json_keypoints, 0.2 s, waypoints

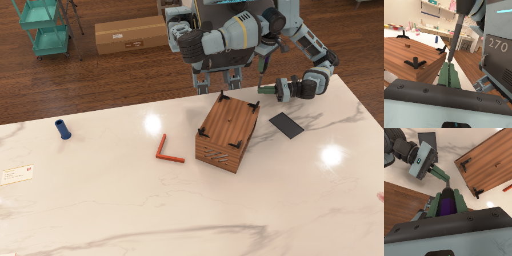R 362 54 330, 0 1 -100, 56 -83 -1, 29. L 364 65 196, -26 -96 -7, -96 26 0, 3. Base. Camera 1256 -431 1082, -63 13 -76, 20 98 -1
{"right": {"points": [362.1, 52.7, 450.1, 348.0, 74.0, 330.3, 375.6, 33.5, 329.9]}, "left": {"points": [396.1, 180.0, 205.2, 353.5, 67.6, 196.4, 375.2, 61.7, 196.4]}, "base": [0.0, 0.0, 0.000]}

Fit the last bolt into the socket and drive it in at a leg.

{"right": {"points": [362.0, 52.5, 447.1, 356.1, 62.1, 327.2, 367.5, 45.3, 327.0]}, "left": {"points": [395.9, 180.3, 205.3, 351.9, 68.3, 196.6, 376.4, 61.5, 196.6]}, "base": [0.1, 0.0, 0.000]}
